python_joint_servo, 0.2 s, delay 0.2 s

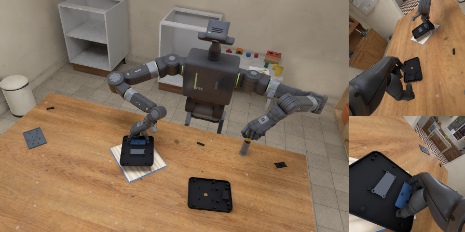R joints 75 55 -93 125 48 -111 141, 380 -295 69, 0 0 -100, 32 -95 0, 61, tips 15 -5 124, 15 98 125, 6 43 74, -10 40 66, -21 39 59. L joints 90 78 -64 118 111 -75 -19, 380 271 293, 0 0 -100, -50 87 0, 25, tips 17 -19 107, 16 -74 108, 7 -44 74, -10 -40 66, -22 -39 59. Torso joints 263. Base. Camera 1323 106 1126, -75 -17 -65, -27 96 7
right.servo_j([1.305, 0.959, -1.617, 2.189, 0.829, -1.943, 2.454])
right.gripper.move(0.061)
right.move_thumb(0.015, -0.005, 0.124)
right.move_index(0.015, 0.098, 0.125)
right.move_middle(0.006, 0.043, 0.074)
right.move_ring(-0.010, 0.040, 0.066)
right.move_little(-0.021, 0.039, 0.059)
left.servo_j([1.564, 1.364, -1.117, 2.057, 1.946, -1.303, -0.323])
left.gripper.move(0.025)
left.move_thumb(0.017, -0.019, 0.107)
left.move_index(0.016, -0.074, 0.108)
left.move_middle(0.007, -0.044, 0.074)
left.move_ring(-0.010, -0.040, 0.066)
left.move_little(-0.022, -0.039, 0.059)
torso.move(0.263)
base.move(0.000, 0.000, 0.000)

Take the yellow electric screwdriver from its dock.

right.servo_j([1.350, 0.968, -1.604, 2.217, 0.877, -1.973, 2.451])
right.move_little(-0.021, 0.039, 0.060)
left.move_index(0.016, -0.075, 0.108)
left.move_little(-0.021, -0.039, 0.060)
